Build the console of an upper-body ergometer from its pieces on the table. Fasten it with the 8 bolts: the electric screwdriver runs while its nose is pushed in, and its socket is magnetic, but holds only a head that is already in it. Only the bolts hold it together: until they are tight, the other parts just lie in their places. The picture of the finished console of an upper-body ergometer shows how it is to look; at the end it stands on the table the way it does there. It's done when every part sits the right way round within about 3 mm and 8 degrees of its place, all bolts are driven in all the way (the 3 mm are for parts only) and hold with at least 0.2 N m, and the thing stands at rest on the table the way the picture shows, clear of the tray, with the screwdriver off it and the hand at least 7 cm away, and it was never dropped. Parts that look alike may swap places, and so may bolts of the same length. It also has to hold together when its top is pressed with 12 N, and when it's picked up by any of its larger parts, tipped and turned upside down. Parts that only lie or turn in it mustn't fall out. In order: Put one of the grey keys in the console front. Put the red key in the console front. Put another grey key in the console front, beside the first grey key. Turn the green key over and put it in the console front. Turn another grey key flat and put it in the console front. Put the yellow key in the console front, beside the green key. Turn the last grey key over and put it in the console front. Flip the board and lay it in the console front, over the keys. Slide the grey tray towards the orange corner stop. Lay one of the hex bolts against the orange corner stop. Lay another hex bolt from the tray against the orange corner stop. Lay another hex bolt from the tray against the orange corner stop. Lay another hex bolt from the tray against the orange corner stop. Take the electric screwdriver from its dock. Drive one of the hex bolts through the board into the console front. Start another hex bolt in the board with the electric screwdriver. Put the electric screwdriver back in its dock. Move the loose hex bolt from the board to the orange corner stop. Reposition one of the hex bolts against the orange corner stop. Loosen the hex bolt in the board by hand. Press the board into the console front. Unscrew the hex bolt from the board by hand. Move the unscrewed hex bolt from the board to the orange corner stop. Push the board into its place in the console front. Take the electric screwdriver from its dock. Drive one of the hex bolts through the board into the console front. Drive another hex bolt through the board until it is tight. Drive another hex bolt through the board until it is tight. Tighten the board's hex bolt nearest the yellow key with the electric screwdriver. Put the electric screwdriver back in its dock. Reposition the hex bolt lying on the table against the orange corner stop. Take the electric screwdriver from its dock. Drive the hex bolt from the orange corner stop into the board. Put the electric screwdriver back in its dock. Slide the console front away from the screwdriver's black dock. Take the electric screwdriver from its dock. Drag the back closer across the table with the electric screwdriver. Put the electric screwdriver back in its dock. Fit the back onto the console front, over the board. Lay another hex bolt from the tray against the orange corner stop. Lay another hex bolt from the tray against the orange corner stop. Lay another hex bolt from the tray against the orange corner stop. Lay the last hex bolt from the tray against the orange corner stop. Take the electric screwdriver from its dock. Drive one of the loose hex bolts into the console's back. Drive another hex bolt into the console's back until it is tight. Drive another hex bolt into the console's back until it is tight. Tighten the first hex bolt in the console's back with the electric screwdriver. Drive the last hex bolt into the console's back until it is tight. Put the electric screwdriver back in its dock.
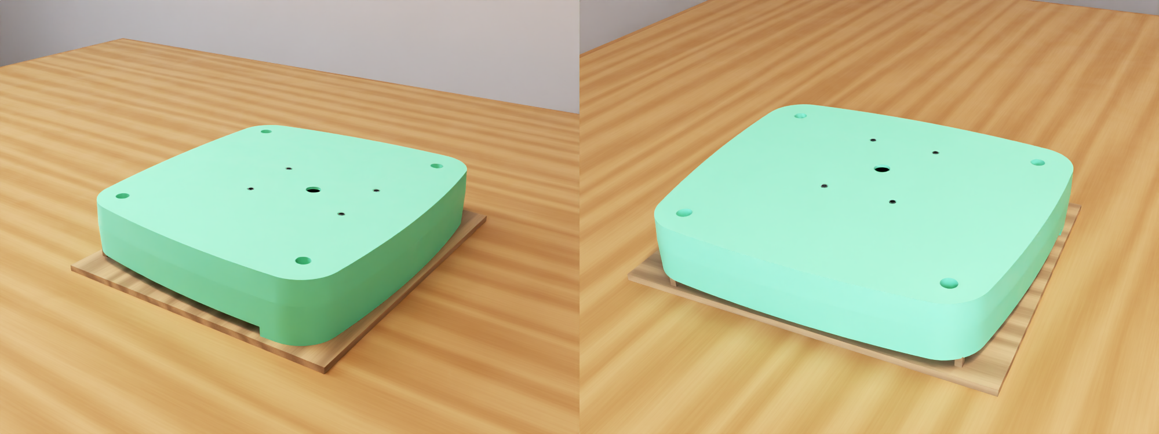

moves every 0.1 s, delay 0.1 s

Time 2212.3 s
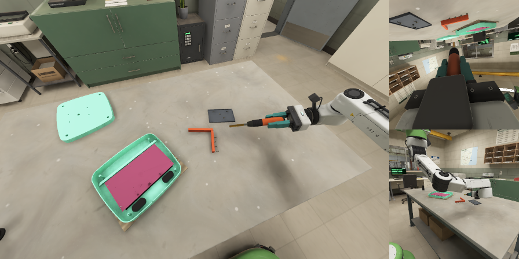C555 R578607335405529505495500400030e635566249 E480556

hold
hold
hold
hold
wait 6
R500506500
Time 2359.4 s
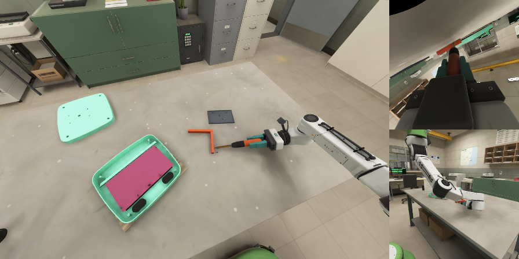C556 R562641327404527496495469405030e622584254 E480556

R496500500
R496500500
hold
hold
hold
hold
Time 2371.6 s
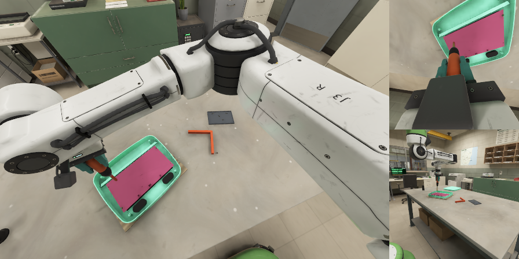C556 R422597280491600496578510561030e508527301 E480556

R469501491503484494500
R480501494502489496500
R490499497
hold
hold
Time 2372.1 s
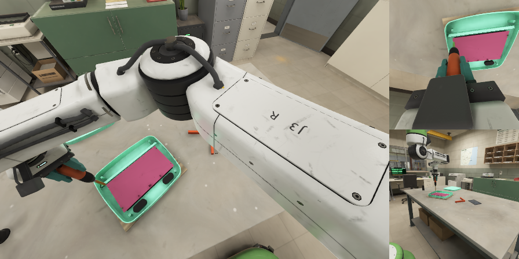C556 R411598277500600499564501577030e495528291 E480556

hold
R501499500500500499500
hold
hold
hold
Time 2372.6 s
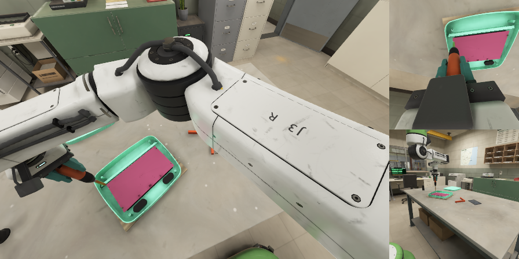C556 R411598277501600499564500576030e495528291 E480556

hold
hold
hold
hold
hold
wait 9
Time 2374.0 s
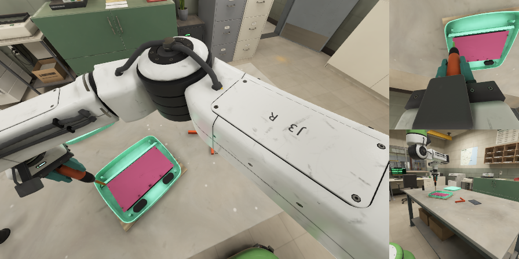C556 R411598277501600499564500576030e495528291 E480556

hold
hold
hold
hold
hold
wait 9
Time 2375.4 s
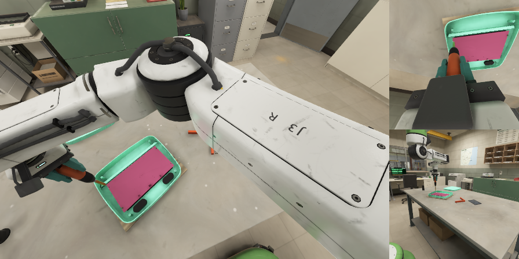C556 R411598277501600499564500576030e495528291 E480556

hold
hold
hold
hold
hold
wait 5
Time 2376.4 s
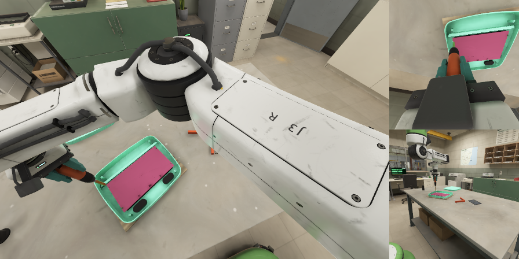C556 R411598277501600499564500576030e495528291 E480556

hold
hold
hold
hold
hold
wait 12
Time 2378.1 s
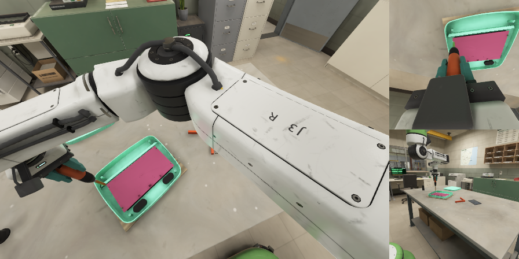C556 R411598277501600499564500576030e495528291 E480556

hold
hold
hold
hold
hold
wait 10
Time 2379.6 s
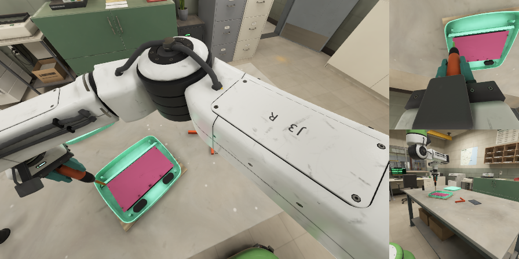C556 R411598277501600499564500576030e495528291 E480556

hold
hold
hold
hold
hold
hold
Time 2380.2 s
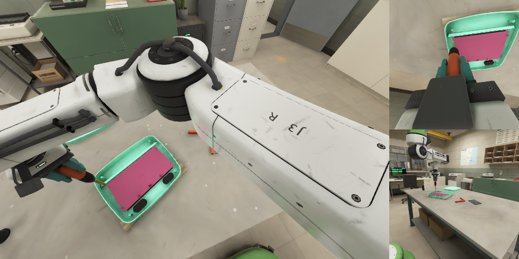C556 R411598277501600499564500576030e495528291 E480556

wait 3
R501502498
R502507496
R502509496
R501508498
R500504500
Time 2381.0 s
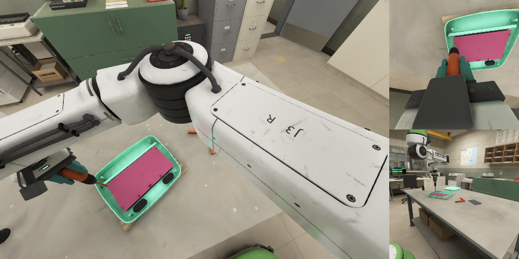C556 R411601276501600499564500576030e495530291 E480556

hold
hold
hold
hold
hold
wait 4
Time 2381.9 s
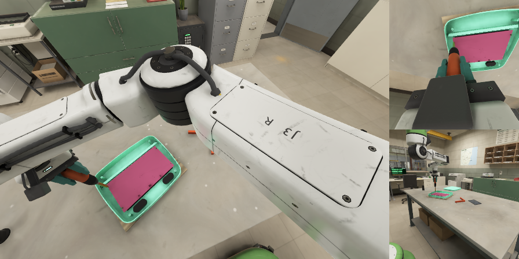C556 R411603276501600499564500576030e495530291 E480556

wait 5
R500499499
R500500499
R500501499
R500501500
R500501500
R500501500
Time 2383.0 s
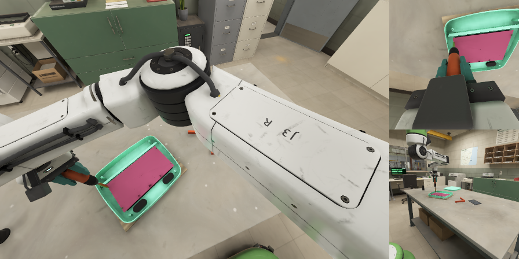C556 R411603276501600499565500576030e495531291 E480556

R501501499
R500499500
R500499500
hold
hold
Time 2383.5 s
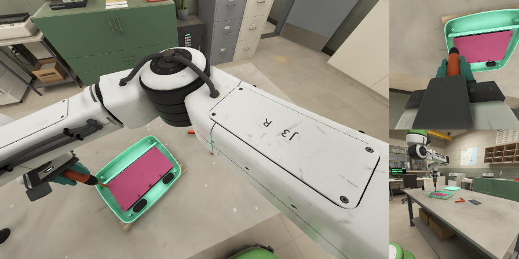C556 R411603276501600499564500576030e495531291 E480556

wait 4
R501499499
R503499499
R503500500
R501500501
R499500501
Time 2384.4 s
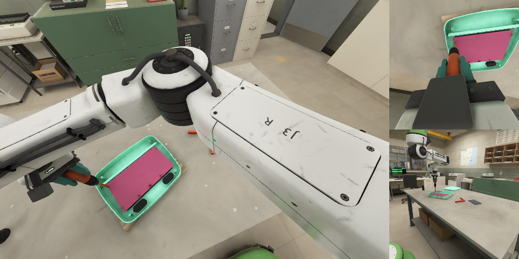C556 R412603276501600499564501576030e495531291 E480556

R499500501501500500500
R499500500
R499499499
R499498499
hold
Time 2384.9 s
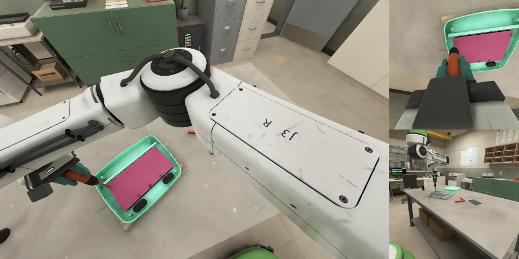C556 R411604276501600499564500576030e495531291 E480556

R500498498
R501498498500500501500
R502498499
hold
R501499501499500500500
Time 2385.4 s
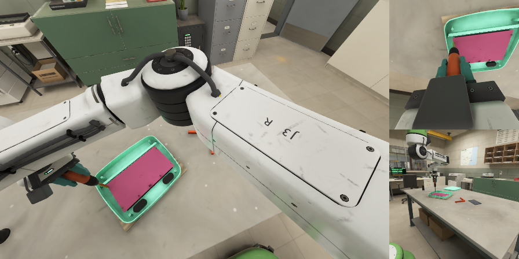C556 R412603275500600500564500576030e495531291 E480556

hold
R500499501
R500499501
hold
R500499499
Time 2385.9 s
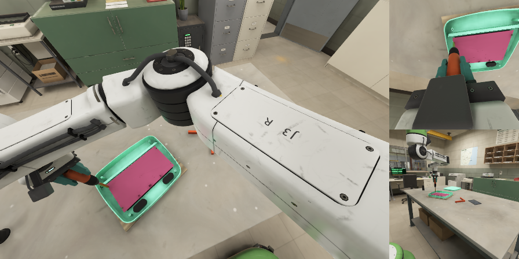C556 R412604276500600499564501577030e495531291 E480556

hold
R499500499
R500501499
R500501499
R500501499
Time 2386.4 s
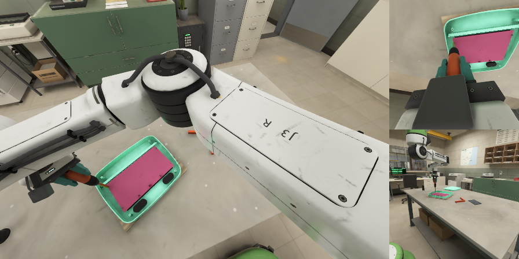C556 R412604276500600499564500576030e495532291 E480556

R500501500
R500501500
R500501500
R500499500
hold
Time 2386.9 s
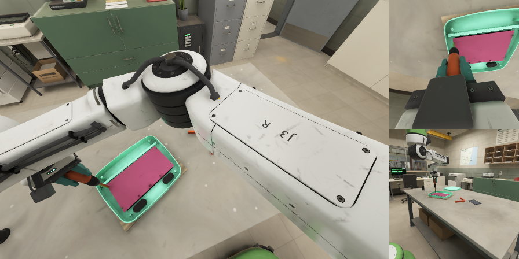C556 R411605276501600499564500576030e495532291 E480556

hold
hold
hold
hold
hold
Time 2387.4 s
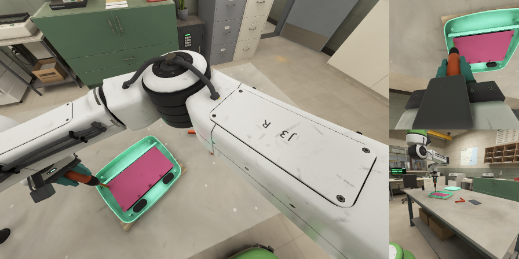C556 R411605276501600499564500576030e495532291 E480556

hold
hold
hold
R500500499
R500501500
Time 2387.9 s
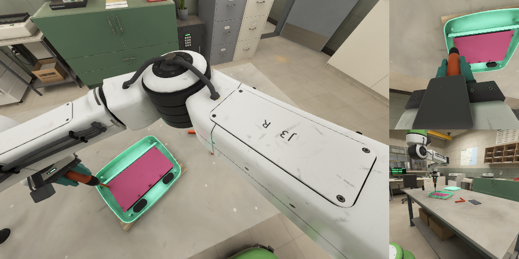C556 R411605276501600499564500576030e495532291 E480556

R500502500
R501503500
R501504499
hold
R500504500
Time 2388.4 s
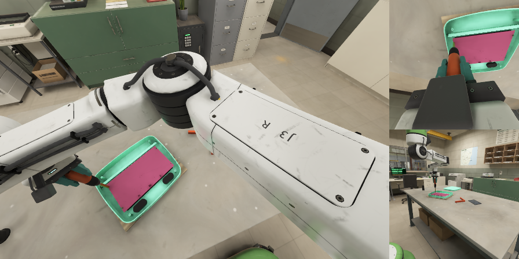C556 R411606276500600499564500576030e495533291 E480556

R500504500
R500505500
hold
hold
hold
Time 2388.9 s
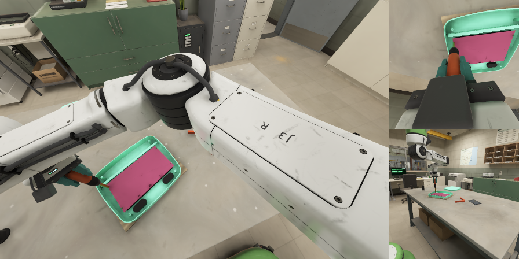C556 R411606276501600499565500576030e495533291 E480556

hold
hold
hold
hold
hold
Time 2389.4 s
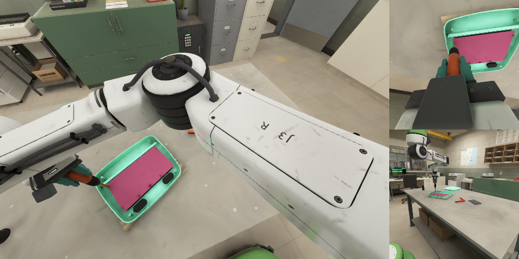C556 R411606276501600499564500576030e495533291 E480556

hold
hold
hold
hold
hold
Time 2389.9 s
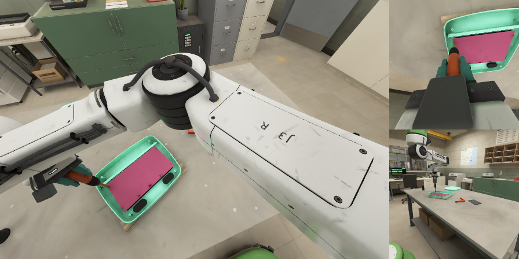C556 R411606276501600499564500576030e495533291 E480556

hold
hold
hold
hold
hold
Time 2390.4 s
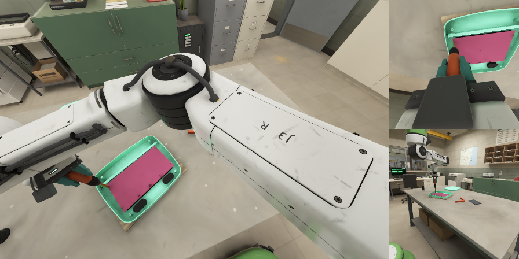C556 R411606276501600499564500576030e495533291 E480556

hold
hold
hold
hold
hold
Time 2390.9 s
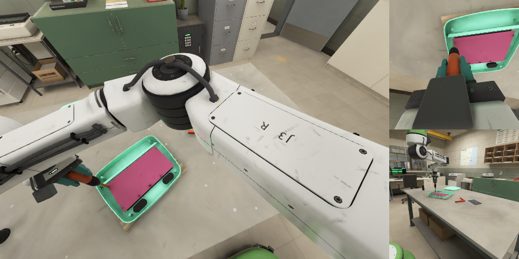C556 R411606276501600499564500576030e495533291 E480556

hold
R500503499
hold
R500504499
hold
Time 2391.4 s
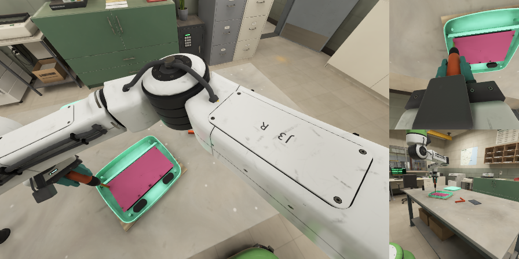C556 R411606276501600499565500576030e495533291 E480556

hold
R500504499
hold
hold
R500504499
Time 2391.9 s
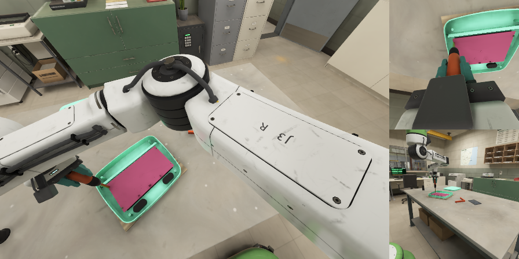C556 R411607276501600499564500577030e495534290 E480556

hold
hold
hold
hold
hold
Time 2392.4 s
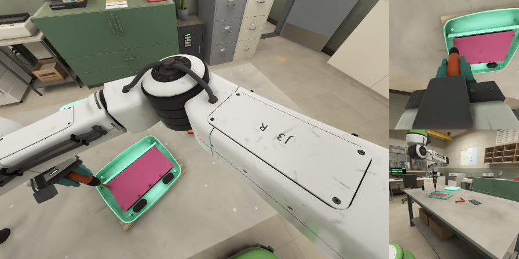C556 R411607276501600499564500576030e494534290 E480556

hold
hold
hold
hold
hold
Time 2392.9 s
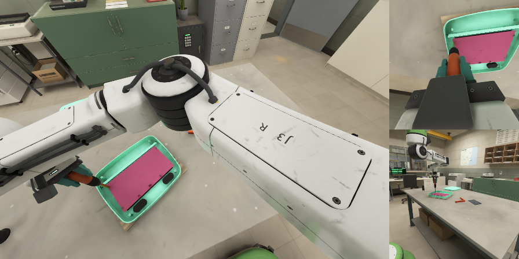C556 R411607276501600499564500576030e494534290 E480556

hold
hold
hold
hold
hold
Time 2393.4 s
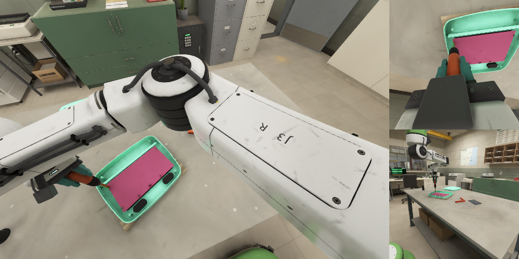C556 R411607276501600499564500576030e494534290 E480556

hold
hold
hold
hold
R500501499
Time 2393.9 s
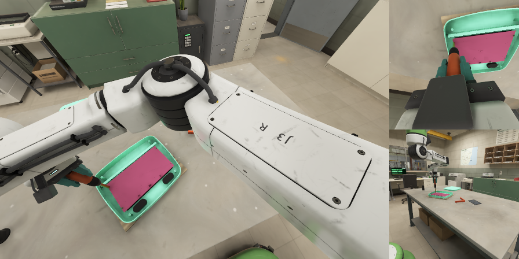C556 R411607276501600499564500576030e494534290 E480556

R500499499
R500498499
R500497500
R499493500
R498487501
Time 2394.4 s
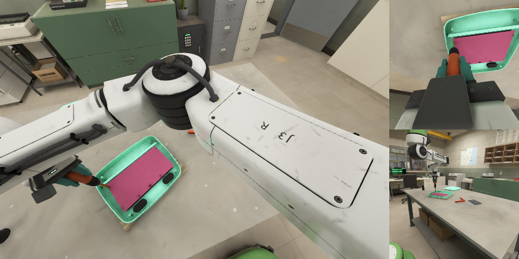C556 R411606276501600499564500576030e495533291 E480556

R497482502
R498484503
R499490502
hold
hold
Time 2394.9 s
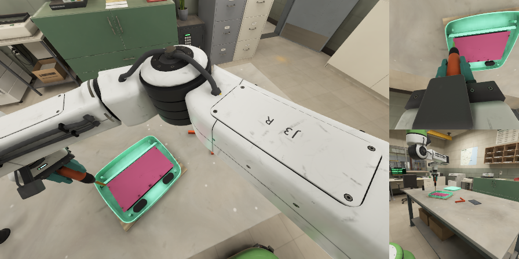C556 R410600276500600499564501576030e495530291 E480556

hold
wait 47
R504495500500501501500
R509489502500504502500e511491510
R520488506499509504500
R533495509498514507500
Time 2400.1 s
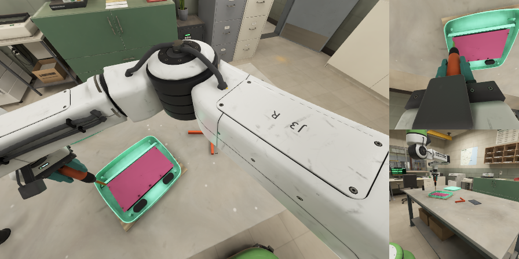C556 R414597277497600499569503572030e500528295 E480556

R544502512497518509500e558506536
R548502511496519510500
R549501510496519510500
R548501510496519510500e566512520
R546503511495519509500
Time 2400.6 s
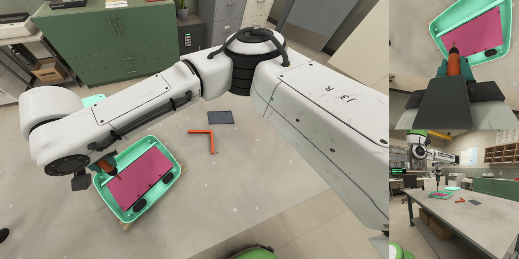C556 R438597283479598497587520545030e533533310 E480556

R545503513495519509500
R546504514494518509500e569522503
R547503513493518510500
R547503514493518510500e573524489
R546503515492518510500
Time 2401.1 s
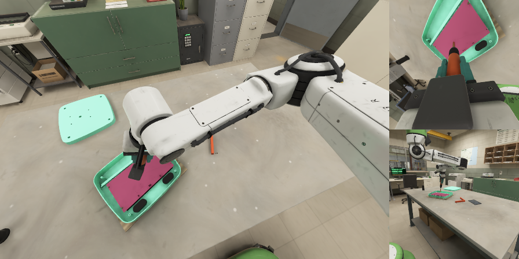C556 R462600290461592497591539511030e569545310 E480556

R545504516491518510500e570524475
R545506516491517510500
R546506516491516509500
R545506514490516509500e561519457
R545507513489516510500
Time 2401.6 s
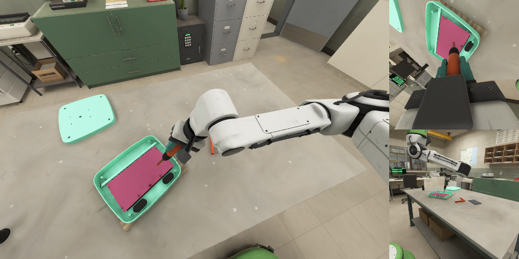C556 R486603298444583497581554476030e604557293 E480556

R546508512489516510500e552511450
R547509511488515509500
R547509508487514509500
R547509506487513510500
R547509505487513510500
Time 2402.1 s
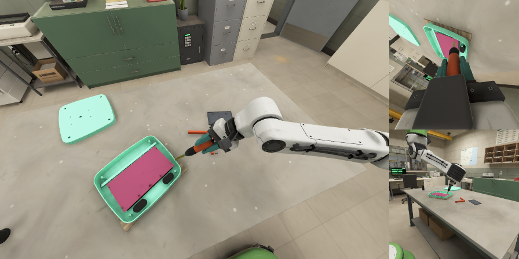C556 R510608303430571497560558445030e628561266 E480556

R547509505486513509500
R548510505486512509500
R548512505486511509500
R549512506485511509500
R547514508485510509500
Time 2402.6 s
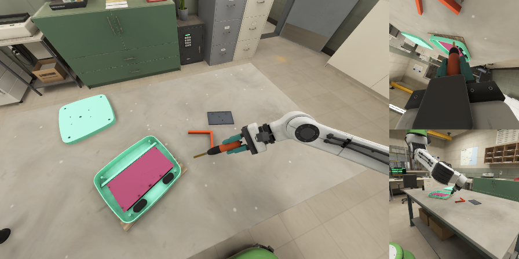C556 R535614306418557497536548420030e638562244 E480556

R544515510485510509500
R542517510484509509500
R542517509484508509500
R543518509484508509500
R543519510484508509500
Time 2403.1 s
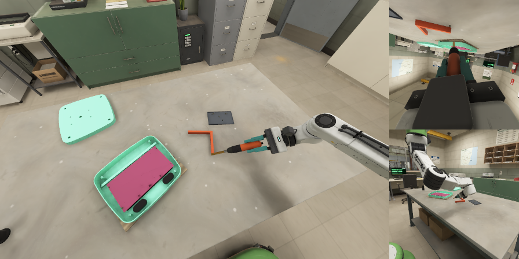C556 R558623311409542498515528405030e636569235 E480556

R542519510485507509500
R540519509485507509500e492510512
R530519507488506507500
R516519505492504504500
R503517503
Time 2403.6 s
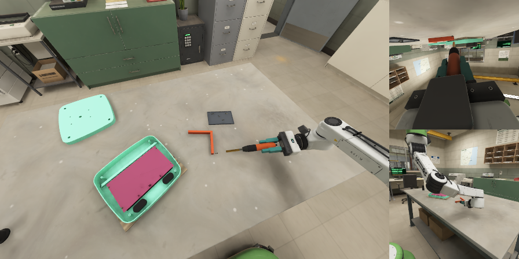C556 R575633315404529500502506400030e631575240 E480556

R496516501499500501500
R495512500
hold
hold
hold
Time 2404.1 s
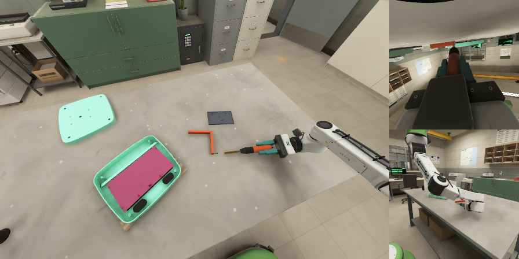C556 R574638316404529500502505400030e629578242 E480556

hold
hold
hold
hold
hold
hold
hold
hold
hold
hold
hold
hold
hold
hold
hold
hold
R500499500500500501500
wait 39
R498499500
R493499500498502501500
R487499500496503501500
